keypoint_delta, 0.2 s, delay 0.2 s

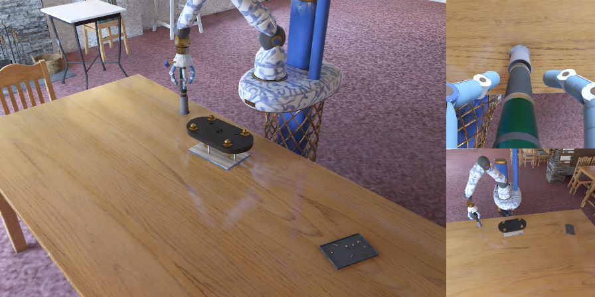R -185 781 1782, -2 100 -1, -20 0 98, 57, tips 0 -36 147, 32 19 147, -32 19 147. Base. Camera 933, 0 54 84, 100 0 0

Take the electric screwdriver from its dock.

R500503500498499514503499485t500509500i494497500m507496500 B500500500
